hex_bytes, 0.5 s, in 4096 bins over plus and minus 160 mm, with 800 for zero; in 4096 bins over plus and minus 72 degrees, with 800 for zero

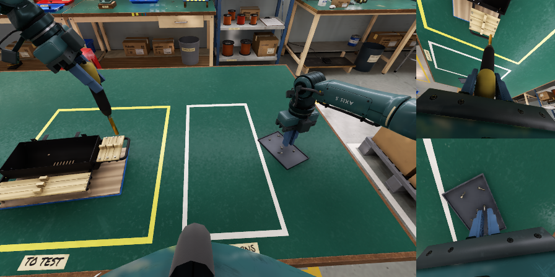R 269 486 468, 1 100 -4, 96 1 29, 10. L -273 254 449, 42 90 10, -22 0 98, 35. Base. Camera 515, 0 71 71, 100 0 0

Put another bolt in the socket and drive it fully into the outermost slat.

800800800800800800E90805858859800800800FFC800800800
